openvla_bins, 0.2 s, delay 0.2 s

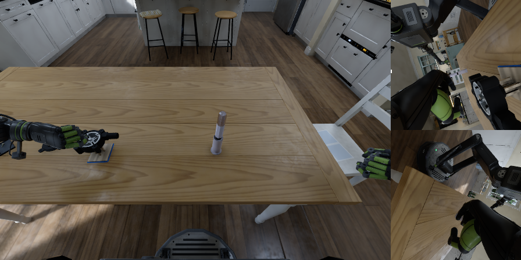R 531 91 516, -44 -20 88, -70 69 -19, 10, tips 18 29 106, 18 65 108, 6 43 74, -10 41 66, -21 39 59. L -395 12 573, 60 -24 76, -76 -48 44, 9, tips 18 -29 106, 18 -64 108, 6 -44 71, -10 -40 61, -22 -40 55. Base. Head 0 50. Camera 601, 0 -64 -77

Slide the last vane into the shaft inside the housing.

128 128 128 128 128 128 27 128 128 128 128 128 128 128 128 128 128 128 128 128 128 128 125 124 127 105 118 120 25 128 128 128 128 128 128 128 128 128 128 128 129 128 128 129 128 128 128 128 128
